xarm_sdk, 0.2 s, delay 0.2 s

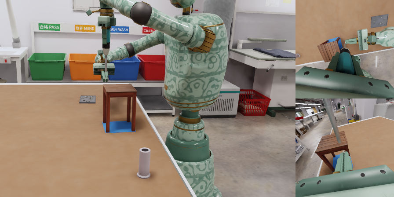R 482 19 209, 1 94 -35, 100 -1 0, 2. L 480 34 403, -1 0 -100, -42 -91 0, 34. Base. Camera 620 1620 588, -21 -94 -28, -98 21 5
right.set_servo_cartesian([482.0, 18.7, 209.3, 179.5, -69.6, 90.2])
right.set_gripper_position(13)
left.set_servo_cartesian([480.4, 34.1, 402.7, 179.9, 0.5, -25.1])
left.set_gripper_position(263)
base.move(0.0, 0.0, 0.0)

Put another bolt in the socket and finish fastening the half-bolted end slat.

right.set_servo_cartesian([481.6, 18.4, 209.8, 179.4, -69.6, 90.3])
right.set_gripper_position(3)
left.set_servo_cartesian([480.4, 31.9, 393.9, 180.0, 0.6, -25.1])
left.set_gripper_position(0)
base.move(0.0, -0.1, 0.0)
